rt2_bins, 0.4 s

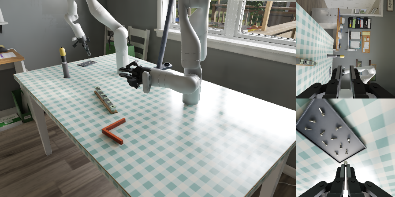R 128 -736 847, -26 20 -95, -46 -88 -6, 2. L 441 243 1002, 33 -94 -3, 5 -1 100, 15. Camera 981 1032 1339, -59 -68 -44, -76 65 -1

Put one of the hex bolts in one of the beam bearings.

0 147 160 170 144 118 175 255 126 69 129 132 190 116 209
